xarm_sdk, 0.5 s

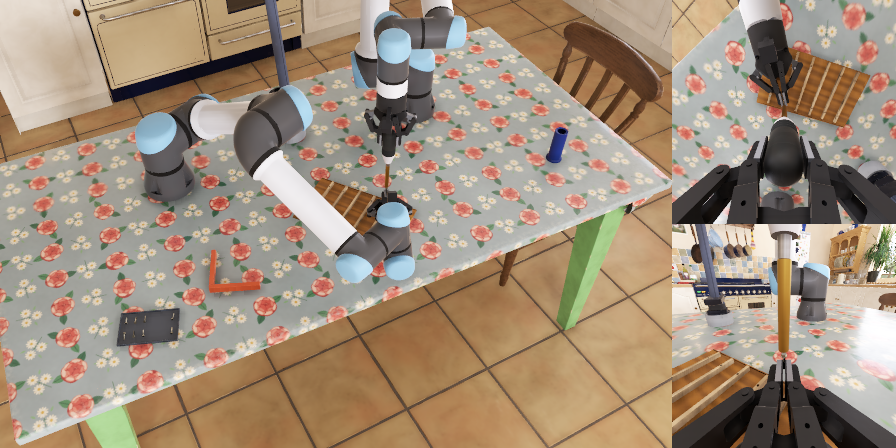R 460 108 834, -92 37 -11, 37 93 1, 2. L 439 116 1031, 1 0 -100, -58 -82 -1, 36. Camera 1603 -565 2151, -62 28 -73, 42 91 -1
right.set_servo_cartesian([460.4, 107.6, 834.2, 177.2, -83.5, 160.9])
right.set_gripper_position(19)
left.set_servo_cartesian([439.1, 116.0, 1031.4, -179.7, -0.5, -35.1])
left.set_gripper_position(355)

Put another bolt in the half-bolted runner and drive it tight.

right.set_servo_cartesian([460.6, 107.6, 834.3, 177.3, -83.5, 160.8])
right.set_gripper_position(2)
left.set_servo_cartesian([439.1, 116.1, 1027.1, -179.7, -0.5, -35.2])
left.set_gripper_position(263)
